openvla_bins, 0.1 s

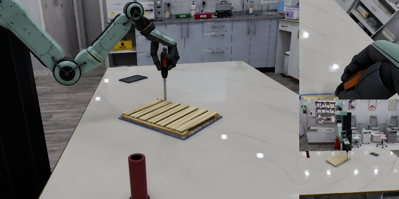R 61 -142 1259, 5 95 31, 96 -13 25, 19, tips 20 36 148, 31 72 149, 8 76 149, -14 51 67. Base. Camera 445, -5 -95 -32

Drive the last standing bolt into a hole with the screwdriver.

128 128 128 128 128 128 9 128 128 128 128 128 128 128 128 128 128 128 128 128 128 128
